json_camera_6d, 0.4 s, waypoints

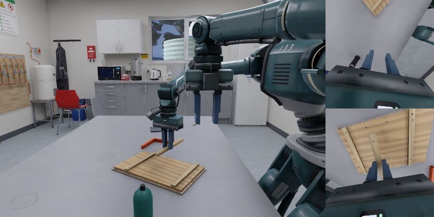R 20 144 822, 1 98 19, -83 -10 54, 15. L 109 26 527, 1 98 18, 100 -2 2, 34. Base. Camera 404, -1 -98 -19
{"right": {"position": [0.020, 0.144, 0.822], "rotation": [-0.553, 0.160, -0.818, -0.833, -0.100, 0.544], "gripper": 0.015}, "left": {"position": [0.109, 0.026, 0.527], "rotation": [-0.025, -0.185, 0.983, 1.000, -0.019, 0.021], "gripper": 0.034}, "base": [0.000, 0.000, 0.000]}

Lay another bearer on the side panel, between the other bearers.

{"right": {"position": [0.019, 0.144, 0.823], "rotation": [-0.553, 0.159, -0.818, -0.833, -0.099, 0.544], "gripper": 0.000}, "left": {"position": [0.109, 0.026, 0.528], "rotation": [-0.025, -0.184, 0.983, 1.000, -0.019, 0.021], "gripper": 0.034}, "base": [0.001, 0.037, -0.001]}
